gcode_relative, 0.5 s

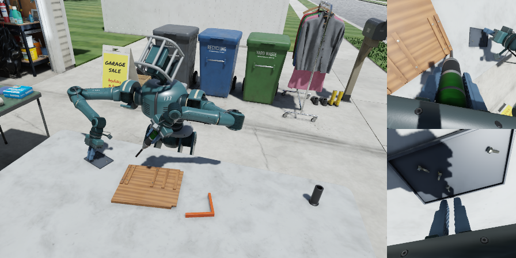R 391 -307 34, 38 -17 -91, 39 92 0, 10. L 388 76 243, 0 -57 -82, -47 -72 51, 35. Base. Camera 1360 533 930, -83 -21 -51, -27 96 4

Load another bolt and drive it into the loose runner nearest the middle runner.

T1 G91 G1 X-5.0 Y2.5 Z-8.7
T2 G91 G1 X0.0 Y0.0 Z0.0 A0.0 B0.0 C0.0 S0.0
